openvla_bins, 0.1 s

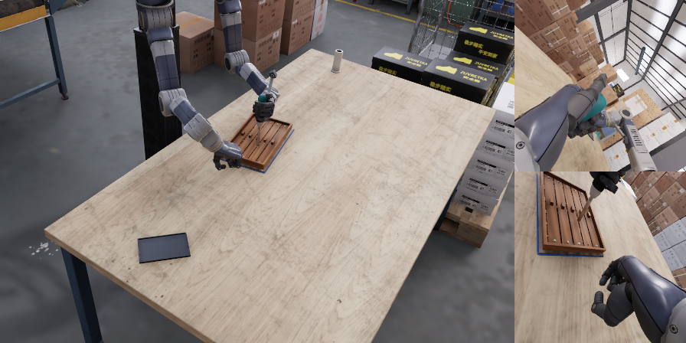R -102 -9 1693, -7 78 62, 88 -24 40, 4, tips 18 33 106, 18 61 108, 6 44 75, -10 40 66, -21 39 60. L -24 -234 1738, -73 14 -67, -65 -43 62, 0, tips 65 -96 78, 21 -38 82, 5 -30 70, -11 -28 65, -29 -46 75. Base. Camera 1115, 7 -78 -62

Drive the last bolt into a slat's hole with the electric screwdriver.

128 128 128 128 128 128 11 128 128 128 128 128 128 128 128 128 128 128 128 128 128 128 128 128 128 128 128 128 0 128 128 128 128 128 128 128 128 128 128 128 128 128 128 128 128 128 128
